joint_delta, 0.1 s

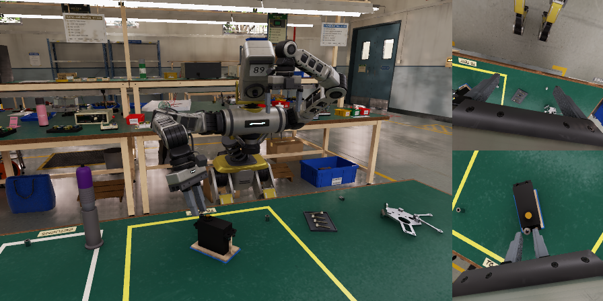R joints 108 45 -112 53 -63 74 -37, 607 -367 854, 26 22 -94, 65 -76 0, 21. L joints 124 11 -73 81 -58 116 -97, 342 8 1077, 0 0 -100, 0 100 0, 110. Torso joints 228. Base. Camera 1330 -492 1234, -92 26 -28, 28 96 -1

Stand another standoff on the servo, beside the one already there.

R510504502502499511502500
